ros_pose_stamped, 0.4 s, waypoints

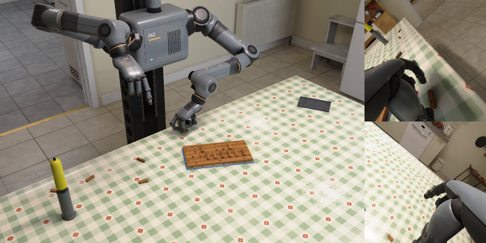R 504 -360 346, 0 0 -100, 100 0 0, 71, tips 17 -13 122, 29 105 124, 6 44 75, -13 40 67. L 367 -72 19, 0 -1 -100, 3 100 -1, 30, tips 17 -15 108, 27 -78 109, 6 -43 74, -13 -40 67. Base. Camera 1477 -869 950, -68 48 -55, 59 81 -2
right_pose: {position: {x: 0.5038, y: -0.3596, z: 0.3459}, orientation: {x: 0.708, y: 0.706, z: 0.001, w: 0.000}}
right_gripper: {position: 0.0707}
right_thumb: {thumb_x: 0.0168, thumb_y: -0.0130, thumb_z: 0.1218}
right_index: {index_x: 0.0290, index_y: 0.1049, index_z: 0.1235}
right_middle: {middle_x: 0.0056, middle_y: 0.0436, middle_z: 0.0753}
right_ring: {ring_x: -0.0131, ring_y: 0.0402, ring_z: 0.0669}
left_pose: {position: {x: 0.3672, y: -0.0724, z: 0.0187}, orientation: {x: 0.015, y: 1.000, z: -0.003, w: 0.000}}
left_gripper: {position: 0.0296}
left_thumb: {thumb_x: 0.0172, thumb_y: -0.0146, thumb_z: 0.1082}
left_index: {index_x: 0.0268, index_y: -0.0781, index_z: 0.1090}
left_middle: {middle_x: 0.0056, middle_y: -0.0434, middle_z: 0.0743}
left_ring: {ring_x: -0.0131, ring_y: -0.0404, ring_z: 0.0666}
base: {forward: 0.0000, left: 0.0000, turn_left: 0.000}

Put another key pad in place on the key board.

right_pose: {position: {x: 0.5039, y: -0.3596, z: 0.3459}, orientation: {x: 0.708, y: 0.706, z: 0.001, w: 0.000}}
right_gripper: {position: 0.0709}
right_thumb: {thumb_x: 0.0168, thumb_y: -0.0126, thumb_z: 0.1220}
right_index: {index_x: 0.0291, index_y: 0.1050, index_z: 0.1235}
right_middle: {middle_x: 0.0056, middle_y: 0.0434, middle_z: 0.0750}
right_ring: {ring_x: -0.0127, ring_y: 0.0401, ring_z: 0.0675}
left_pose: {position: {x: 0.3687, y: -0.0725, z: -0.0032}, orientation: {x: 0.016, y: 1.000, z: -0.003, w: 0.000}}
left_gripper: {position: 0.0298}
left_thumb: {thumb_x: 0.0173, thumb_y: -0.0144, thumb_z: 0.1082}
left_index: {index_x: 0.0271, index_y: -0.0782, index_z: 0.1090}
left_middle: {middle_x: 0.0056, middle_y: -0.0435, middle_z: 0.0742}
left_ring: {ring_x: -0.0132, ring_y: -0.0404, ring_z: 0.0662}
